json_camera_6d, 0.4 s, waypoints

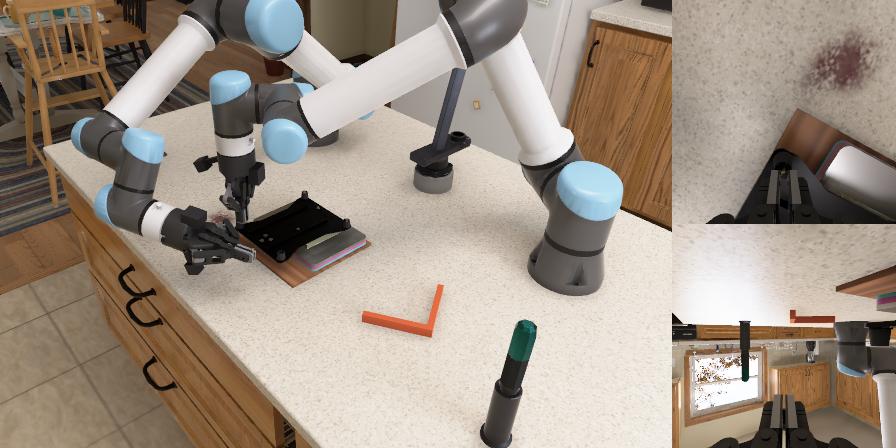R -175 53 1064, 93 32 -17, 33 -54 78, 2. L -200 -27 1220, -1 82 57, 34 -53 78, 6. Camera 761, 1 -82 -57
{"right": {"position": [-0.175, 0.053, 1.064], "rotation": [-0.159, 0.779, 0.606, 0.331, -0.536, 0.776], "gripper": 0.002}, "left": {"position": [-0.200, -0.027, 1.220], "rotation": [-0.942, -0.199, 0.270, 0.335, -0.533, 0.777], "gripper": 0.006}}

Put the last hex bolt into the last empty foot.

{"right": {"position": [-0.175, 0.053, 1.064], "rotation": [-0.159, 0.779, 0.607, 0.331, -0.537, 0.776], "gripper": 0.000}, "left": {"position": [-0.201, -0.025, 1.221], "rotation": [-0.942, -0.198, 0.271, 0.336, -0.533, 0.777], "gripper": 0.000}}
